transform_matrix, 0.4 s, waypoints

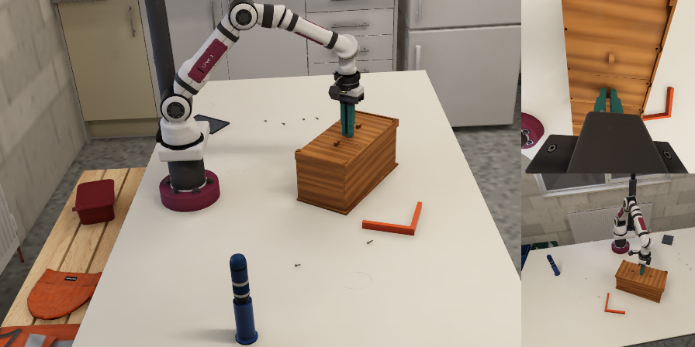R 454 45 162, 0 0 -100, 84 -54 0, 7. Camera 363 -1603 975, -8 87 -49, 100 5 -8
matrix: 0.542 0.840 0.001 0.454 0.840 -0.542 0.000 0.045 0.001 0.001 -1.000 0.162; gripper: 0.007

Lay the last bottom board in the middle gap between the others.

matrix: 0.550 0.835 0.003 0.455 0.835 -0.550 0.000 0.045 0.002 0.002 -1.000 0.161; gripper: 0.022
